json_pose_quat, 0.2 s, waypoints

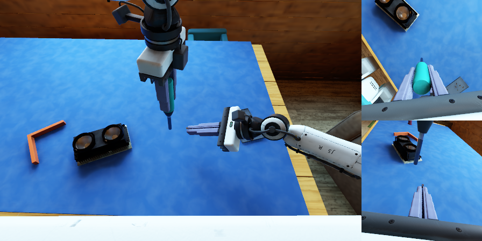R 452 -38 84, 28 79 -55, 96 -27 11, 2. L 439 32 256, 0 0 -100, 94 -33 0, 33. Base. Head 0 56. Camera 141 0 605, 56 0 -83, 0 -100 0
{"right": {"position": [0.452, -0.038, 0.084], "rotation": [0.247, -0.684, -0.552, -0.408], "gripper": 0.002}, "left": {"position": [0.439, 0.032, 0.256], "rotation": [0.001, -0.816, -0.578, 0.000], "gripper": 0.033}, "base": [0.000, 0.000, 0.000], "head": [-0.002, 0.977]}

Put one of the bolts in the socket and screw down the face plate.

{"right": {"position": [0.443, 0.005, 0.086], "rotation": [0.308, -0.667, -0.491, -0.468], "gripper": 0.000}, "left": {"rotation": [0.002, -0.816, -0.578, 0.000], "gripper": 0.000}, "base": [0.000, 0.000, 0.001]}
